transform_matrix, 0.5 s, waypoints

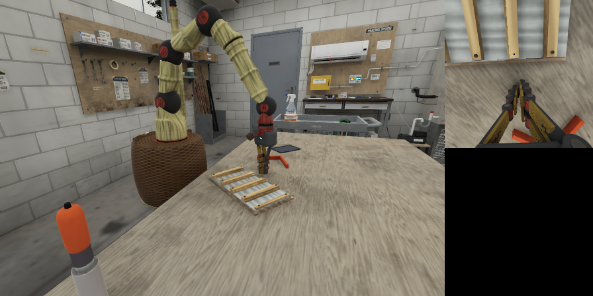R 525 7 778, 0 0 -100, -83 56 0, 3. Base. Camera 712 -817 1141, -41 86 -29, 91 42 -3
matrix: -0.561 -0.828 0.002 0.525 -0.828 0.561 0.003 0.007 -0.004 0.000 -1.000 0.778; gripper: 0.003
base: 0.000 0.000 0.000

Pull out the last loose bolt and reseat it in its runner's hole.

matrix: -0.561 -0.828 0.002 0.525 -0.828 0.561 0.003 0.007 -0.003 0.000 -1.000 0.779; gripper: 0.007
